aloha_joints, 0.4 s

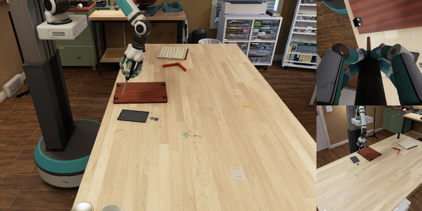R joints 30 49 87 -12 60 42, 501 -310 942, -33 -3 -94, 41 -90 -12, 26, tips 0 -19 146, 18 -7 145, 14 16 146, -13 19 146, -20 -6 146. Torso joints 775. Base. Camera 683 -1569 1505, -2 86 -52, 100 2 0
[0.527, 0.856, 1.513, -0.217, 1.055, 0.731, 0.17, 0.000, -0.019, 0.146, 0.018, -0.007, 0.145, 0.014, 0.016, 0.146, -0.013, 0.019, 0.146, -0.020, -0.006, 0.146, 0.775, 0.000, 0.000, 0.000]

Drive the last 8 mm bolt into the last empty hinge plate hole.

[0.560, 0.860, 1.481, -0.192, 1.032, 0.151, 0.07, 0.000, 0.006, 0.129, -0.016, 0.005, 0.118, -0.010, -0.014, 0.118, 0.009, -0.012, 0.119, 0.016, 0.005, 0.118, 0.775, 0.000, 0.000, 0.000]
